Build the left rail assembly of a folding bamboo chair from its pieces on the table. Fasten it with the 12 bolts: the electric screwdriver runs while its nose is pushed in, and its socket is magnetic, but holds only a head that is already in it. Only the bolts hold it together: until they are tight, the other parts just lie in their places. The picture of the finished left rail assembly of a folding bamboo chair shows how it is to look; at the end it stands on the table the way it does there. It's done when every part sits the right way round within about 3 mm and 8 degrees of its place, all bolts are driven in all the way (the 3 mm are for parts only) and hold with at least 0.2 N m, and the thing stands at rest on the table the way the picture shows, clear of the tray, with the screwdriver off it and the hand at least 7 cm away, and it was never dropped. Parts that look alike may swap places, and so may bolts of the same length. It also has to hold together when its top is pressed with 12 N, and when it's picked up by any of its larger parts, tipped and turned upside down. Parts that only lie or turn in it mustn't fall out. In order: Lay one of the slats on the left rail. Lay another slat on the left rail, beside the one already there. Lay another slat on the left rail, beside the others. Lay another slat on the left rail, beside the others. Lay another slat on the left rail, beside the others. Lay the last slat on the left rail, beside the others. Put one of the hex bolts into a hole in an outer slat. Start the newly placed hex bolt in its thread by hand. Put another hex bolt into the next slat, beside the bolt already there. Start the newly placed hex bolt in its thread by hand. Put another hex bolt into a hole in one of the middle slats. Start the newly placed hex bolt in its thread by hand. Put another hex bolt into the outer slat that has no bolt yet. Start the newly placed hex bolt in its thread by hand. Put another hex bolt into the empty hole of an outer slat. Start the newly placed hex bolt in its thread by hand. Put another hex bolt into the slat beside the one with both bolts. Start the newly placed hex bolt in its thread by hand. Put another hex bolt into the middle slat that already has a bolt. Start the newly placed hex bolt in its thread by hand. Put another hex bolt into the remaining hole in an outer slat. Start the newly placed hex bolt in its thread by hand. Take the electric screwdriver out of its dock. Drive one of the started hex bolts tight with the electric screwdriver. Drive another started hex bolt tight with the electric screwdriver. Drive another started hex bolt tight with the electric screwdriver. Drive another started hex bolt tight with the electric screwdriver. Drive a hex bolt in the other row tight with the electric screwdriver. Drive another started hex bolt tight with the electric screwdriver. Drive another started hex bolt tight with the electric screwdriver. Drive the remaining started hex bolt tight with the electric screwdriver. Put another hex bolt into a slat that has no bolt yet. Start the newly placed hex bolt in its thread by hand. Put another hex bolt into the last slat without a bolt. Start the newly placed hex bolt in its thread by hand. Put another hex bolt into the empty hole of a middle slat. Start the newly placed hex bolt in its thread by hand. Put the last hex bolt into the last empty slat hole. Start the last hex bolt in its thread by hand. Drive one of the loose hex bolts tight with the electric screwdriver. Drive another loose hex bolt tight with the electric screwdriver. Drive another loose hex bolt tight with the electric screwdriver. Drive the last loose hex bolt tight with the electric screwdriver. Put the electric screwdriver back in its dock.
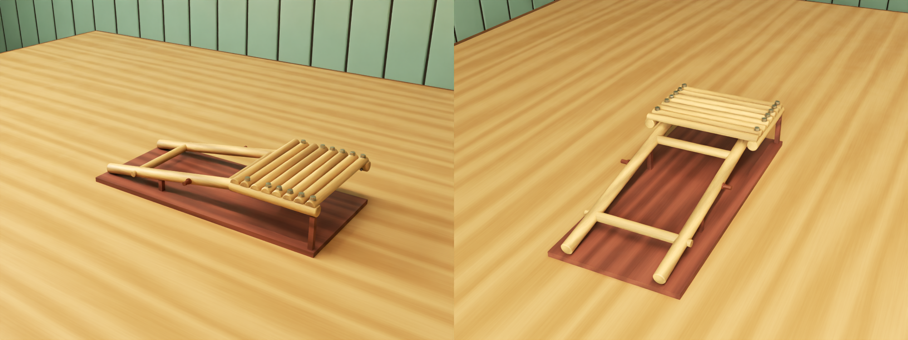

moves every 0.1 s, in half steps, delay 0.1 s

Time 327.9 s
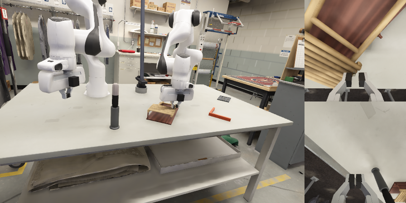C519 R418560410500600501528499596003e406444507 L542583470500600500590500544013e550457558

L498502500500416500500
L500500500500416500500
L500500502500414500500
L500500500500418500500
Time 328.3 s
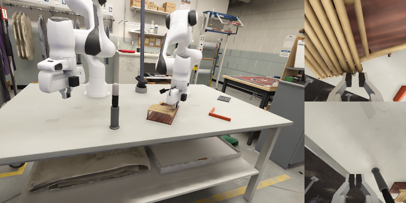C519 R418561410500600501528499596003e406444507 L542583470499600500546500589013e545458560

L500502500500430500500
L500500498500450500500
L498500500500476500500
hold
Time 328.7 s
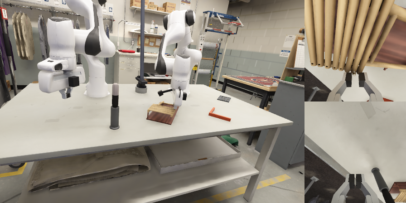C519 R418560410500600501528499596003e406444507 L541583470499600500502500600013e542459561

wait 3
L500500500500500500500
hold
hold
L498500496
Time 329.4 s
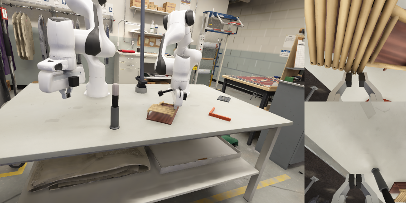C519 R418560410500600501528499596003e406444507 L541584470500600500502500600013e542459561

L495500493
hold
L498500498500500500497
L500500500500500500496
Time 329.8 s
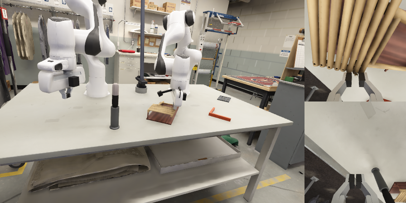C519 R418560410500600501528499596003e406444507 L541584469500600500502500600013e541460560

L500500500500500500508
L500500500500500500497
hold
hold
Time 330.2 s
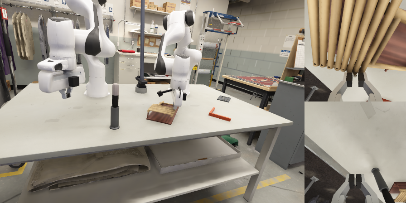C519 R418560410500600501528499596003e406444507 L541584469500600500502500600011e541460560

hold
hold
L500500500500502500500
L500502500500520500497
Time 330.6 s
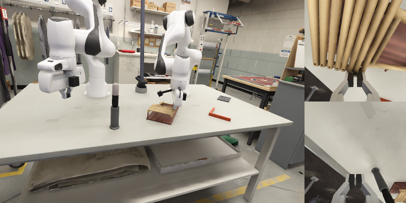C519 R418560410500600501528499596003e406444507 L541584469500600500502500600006e541460560

L500504502500544500500
L500504502500574500500e513496493
L500504502500600500508
L500504502500614500500
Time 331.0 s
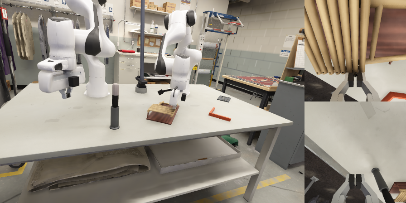C519 R418560410500600501528499596003e406444507 L541584469499600500541501591005e543459560

L502504500500616500500
L502504500500616500500
L502504498500616500500
L502504498500616500500
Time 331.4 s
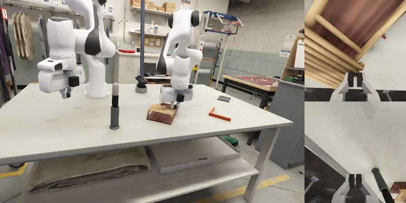C519 R418560410500600501528499596003e406444507 L541584469499600501596501529006e550457558

L502502498500616500500e521498492
L502502498498616500500
L500502498498616500500
L502502498500616500500
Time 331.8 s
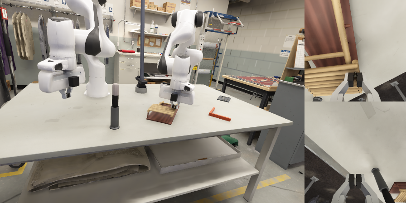C519 R418560410500600501528499596003e406444507 L541584469500600501585501447006e555457556

L500504500500616500500
L500504500500616500500
L500504500500616500500
L500504500500616500500
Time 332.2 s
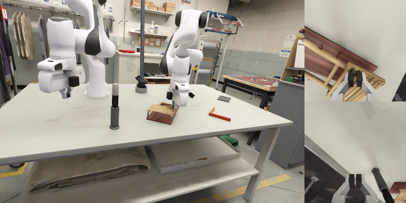C519 R418560410500600501528499596003e406444507 L541584469501600501516501401005e561456555

L500504500500616500500
L500506500502616500500e521504490
L500506500502616500500
L500506500500616502500
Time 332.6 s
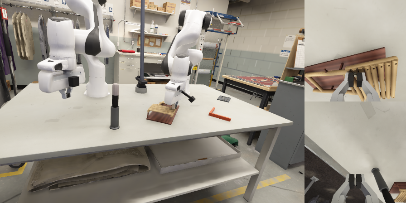C519 R418560410500600501528499596003e406444507 L541584469501600501436502423005e567456553

L502504500500616502500
L502504500500616500500
L502504500500616500500
L500506498500614500500
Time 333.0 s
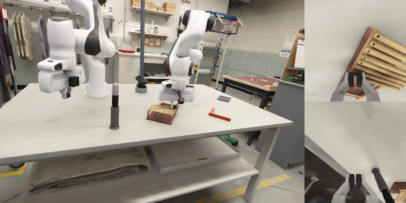C519 R418560410500600501528499596003e406444507 L541584469501600500400501498005e573457552

L500506498500614500500e525508491
L500504498500596500500
L500504500500572500500
L502502500500542500500
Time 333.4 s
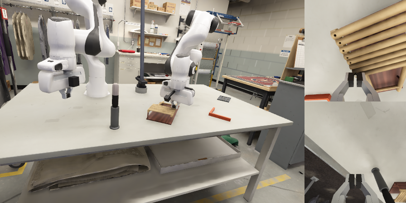C519 R418560410500600501528499596003e406444507 L541584469501600499425501567005e578458551

L500500500
L500498500
hold
L502498498
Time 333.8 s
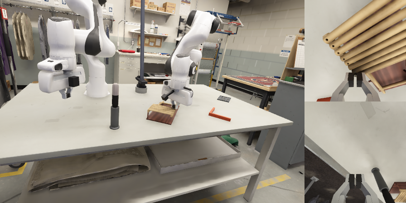C519 R418560410500600501528499596003e406444507 L541583469501600499434501575005e580458550

hold
hold
L500498500
hold
